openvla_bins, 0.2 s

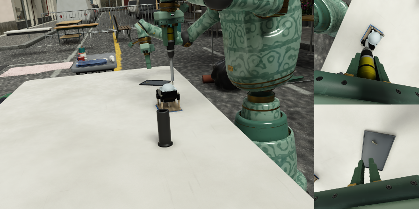R -43 -204 1724, 16 98 12, 11 -13 99, 13. L 52 -248 1275, 6 94 33, -88 21 -43, 31. Base. Camera 428, -8 -95 -31

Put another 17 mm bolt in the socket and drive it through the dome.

126 131 140 136 67 124 29 128 128 128 128 128 128 49 128 128 128
